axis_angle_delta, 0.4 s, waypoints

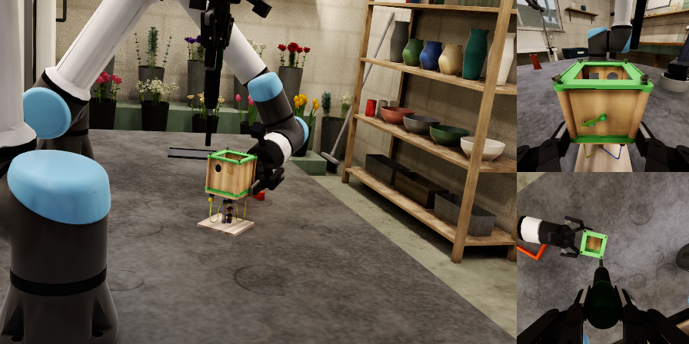R 327 -24 338, -4 -3 -100, -50 -86 5, 35. L 398 -10 82, -66 -70 -26, -73 68 1, 74. Camera 67 -1169 439, 30 92 -26, 95 -28 10

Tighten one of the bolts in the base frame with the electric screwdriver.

right position: 0.5 -0.3 -0.8; rotation: 0.59 -0.81 -0.06 0.3; gripper: 2.5
left position: 0.0 -0.1 0.0; rotation: -0.61 -0.59 -0.53 0.5; gripper: 6.5
